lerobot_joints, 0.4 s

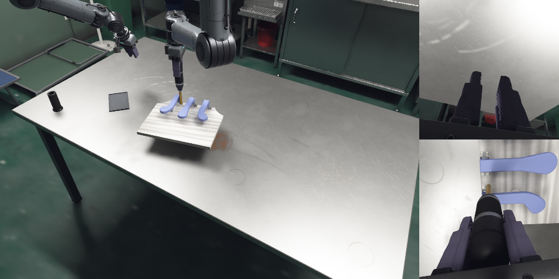R joints -14 12 -49 105 20 -86 -75, 224 -37 251, -1 2 -100, -97 -25 1, 36. L joints -9 37 -30 90 -11 -41 53, 387 300 184, 42 0 -91, 0 100 0, 22. Torso joints 759. Base. Camera -762 -586 900, 68 28 -68, 39 -92 1
{"right_j1.pos": -13.8, "right_j2.pos": 12.4, "right_j3.pos": -48.9, "right_j4.pos": 105.3, "right_j5.pos": 20.0, "right_j6.pos": -86.3, "right_j7.pos": -74.8, "right_grip.pos": 38, "left_j1.pos": -9.1, "left_j2.pos": 36.8, "left_j3.pos": -30.1, "left_j4.pos": 90.0, "left_j5.pos": -11.3, "left_j6.pos": -41.4, "left_j7.pos": 53.1, "left_grip.pos": 23, "t1.pos": 759.1, "forward.pos": 0.0, "left.pos": 0.0, "turn_left.pos": 0.0}

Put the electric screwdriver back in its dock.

{"right_j1.pos": -13.4, "right_j2.pos": 13.2, "right_j3.pos": -49.9, "right_j4.pos": 105.8, "right_j5.pos": 20.4, "right_j6.pos": -86.2, "right_j7.pos": -74.0, "right_grip.pos": 0, "left_j1.pos": -9.1, "left_j2.pos": 36.9, "left_j3.pos": -30.1, "left_j4.pos": 90.0, "left_j5.pos": -11.4, "left_j6.pos": -41.4, "left_j7.pos": 53.1, "left_grip.pos": 23, "t1.pos": 758.9, "forward.pos": 0.0, "left.pos": 0.1, "turn_left.pos": 0.0}
